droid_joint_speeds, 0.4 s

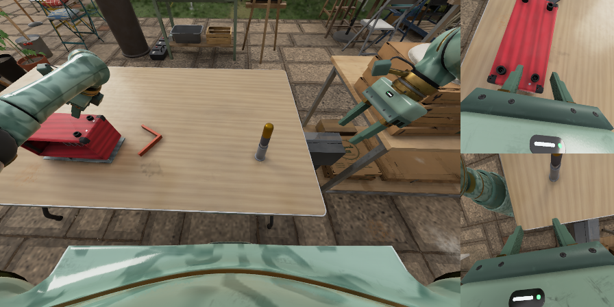R joints 73 73 -57 108 143 -112 -17, 420 -325 274, -6 38 -92, 100 -2 -7, 60. L joints 77 46 -69 64 74 -123 -37, 581 542 210, 2 71 -71, 100 -3 -1, 56. Torso joints 327. Base. Head 0 57. Camera 140 0 589, 54 0 -84, 0 -100 0

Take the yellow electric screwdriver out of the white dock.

[0.04, -0.15, -0.05, 0.04, -0.14, 0.07, 0.30, 0.41, -0.04, 0.13, 0.10, 0.33, 0.34, -0.24, 0.18, 0.46, 0.000, 0.000, 0.000, 0.000, 0.00, 0.00]
